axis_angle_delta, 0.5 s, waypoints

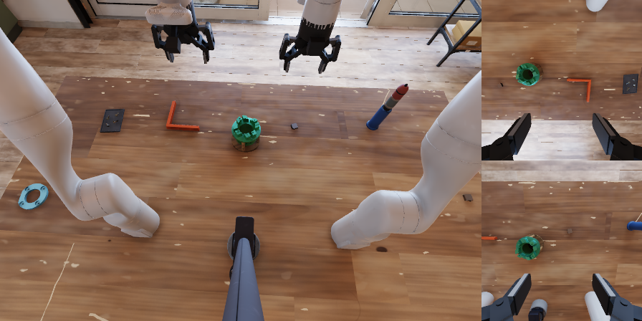R 437 -142 336, 0 0 -100, 0 -100 0, 85. L 427 172 364, 0 0 -100, 0 100 0, 85. Camera -97 3 806, 45 2 -89, 5 -100 0

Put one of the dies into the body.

right position: 0.3 -0.4 -1.8; rotation: 0.01 -0.02 1.00 1.5; gripper: 4.5
